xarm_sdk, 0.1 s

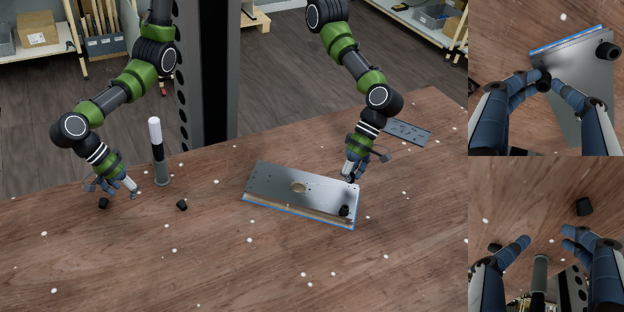R 331 -562 835, -6 18 -98, -87 -48 -4, 43, tips 0 -31 146, 12 30 147, -12 29 147. L 652 -9 846, 0 0 -100, 17 -99 0, 13, tips 0 14 145, 12 -15 146, -12 -18 146. Base. Camera 1125 -775 1683, -59 44 -68, 58 81 2
right.set_servo_cartesian([331.3, -562.4, 835.0, -177.6, 10.9, -60.5])
right.set_gripper_position(293)
right.move_thumb(0.0, -31.1, 145.6)
right.move_index(11.5, 29.5, 146.7)
right.move_middle(-11.5, 29.4, 146.6)
left.set_servo_cartesian([651.8, -9.1, 845.8, -179.9, 0.0, 9.6])
left.set_gripper_position(88)
left.move_thumb(0.0, 13.9, 144.6)
left.move_index(11.5, -15.0, 146.2)
left.move_middle(-11.5, -17.5, 146.2)
base.move(0.0, 0.0, 0.0)

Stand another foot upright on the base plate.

right.set_servo_cartesian([283.5, -597.4, 824.7, -179.6, 1.9, -57.7])
right.set_gripper_position(294)
right.move_thumb(0.0, -31.2, 145.9)
right.move_index(11.5, 29.9, 146.2)
right.move_middle(-11.5, 30.3, 146.2)
left.set_servo_cartesian([652.0, -9.2, 845.7, -179.9, 0.0, 9.6])
left.set_gripper_position(0)
left.move_thumb(0.0, 6.0, 141.6)
left.move_index(11.5, -6.5, 143.0)
left.move_middle(-11.5, -9.9, 144.0)
